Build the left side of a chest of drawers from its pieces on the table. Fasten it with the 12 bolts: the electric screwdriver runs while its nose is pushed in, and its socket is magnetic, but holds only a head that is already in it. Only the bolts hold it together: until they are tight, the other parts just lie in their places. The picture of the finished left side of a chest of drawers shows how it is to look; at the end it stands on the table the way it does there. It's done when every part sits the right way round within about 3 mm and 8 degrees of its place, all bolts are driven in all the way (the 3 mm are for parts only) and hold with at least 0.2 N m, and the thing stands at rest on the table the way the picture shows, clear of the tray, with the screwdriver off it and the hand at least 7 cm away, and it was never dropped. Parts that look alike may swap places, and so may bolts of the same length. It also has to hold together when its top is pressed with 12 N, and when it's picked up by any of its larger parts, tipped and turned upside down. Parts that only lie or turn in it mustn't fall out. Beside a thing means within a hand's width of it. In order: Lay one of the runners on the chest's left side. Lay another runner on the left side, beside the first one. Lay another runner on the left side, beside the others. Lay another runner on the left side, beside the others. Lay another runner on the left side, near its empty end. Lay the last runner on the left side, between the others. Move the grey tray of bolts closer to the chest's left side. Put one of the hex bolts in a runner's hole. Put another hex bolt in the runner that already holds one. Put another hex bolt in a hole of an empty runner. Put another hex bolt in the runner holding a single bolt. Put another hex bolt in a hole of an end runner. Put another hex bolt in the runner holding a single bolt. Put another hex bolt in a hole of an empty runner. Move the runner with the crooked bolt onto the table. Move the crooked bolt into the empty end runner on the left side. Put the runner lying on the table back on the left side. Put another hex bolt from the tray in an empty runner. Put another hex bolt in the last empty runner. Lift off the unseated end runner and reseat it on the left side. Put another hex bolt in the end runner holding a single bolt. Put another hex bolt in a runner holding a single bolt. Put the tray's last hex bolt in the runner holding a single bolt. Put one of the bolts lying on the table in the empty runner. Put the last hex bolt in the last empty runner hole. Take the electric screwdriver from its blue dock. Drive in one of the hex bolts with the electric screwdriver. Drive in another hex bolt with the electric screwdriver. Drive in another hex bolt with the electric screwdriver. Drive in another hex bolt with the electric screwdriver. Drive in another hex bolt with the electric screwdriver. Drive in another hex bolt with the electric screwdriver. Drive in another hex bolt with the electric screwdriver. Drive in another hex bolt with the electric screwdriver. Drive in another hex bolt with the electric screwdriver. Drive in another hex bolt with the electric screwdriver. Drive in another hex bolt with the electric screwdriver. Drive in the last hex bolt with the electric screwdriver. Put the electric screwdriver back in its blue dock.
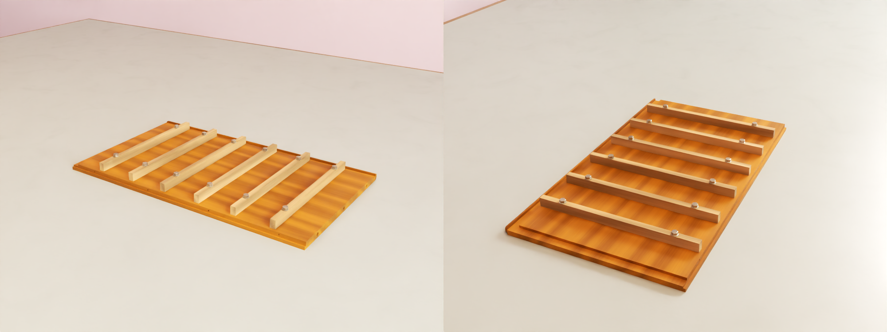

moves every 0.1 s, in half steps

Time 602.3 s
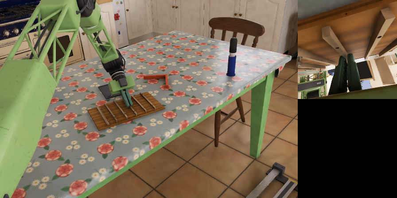C530 R468658500532568434590499544004e436530464

R500508500
R500508500500500502500
R500506500
hold
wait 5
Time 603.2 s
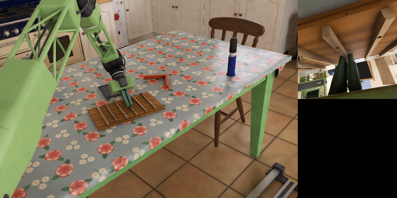C530 R468658500532568434590500544004e436530463

hold
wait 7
R500506500500500500514
R500506500500500500512
hold
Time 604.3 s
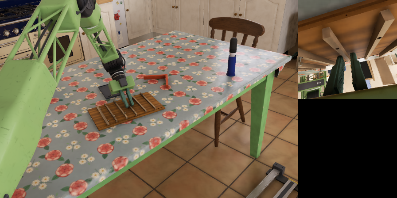C530 R468658500532568434590500544018e436530464

hold
R500506498
hold
hold
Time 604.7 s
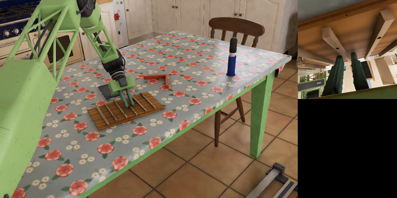C530 R468658500532568434590500544018e436530464

hold
hold
hold
hold
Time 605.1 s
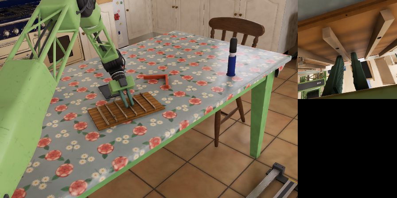C530 R468658500532568434590500544018e436530464

hold
hold
hold
hold
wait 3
